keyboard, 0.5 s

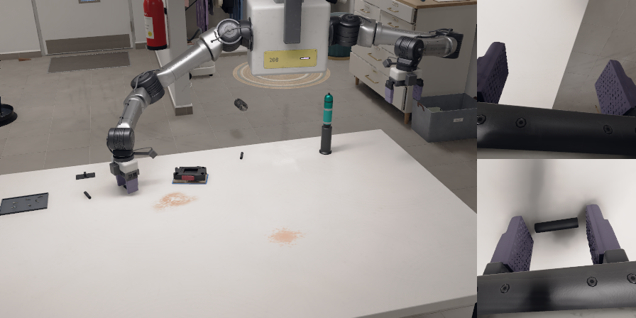R -394 929 1599, 0 100 -1, 63 -1 -78, 58. L 560 700 1785, 0 100 0, 97 0 24, 94. Base. Camera 948, -1 46 89, 100 2 0

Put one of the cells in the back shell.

R> x9
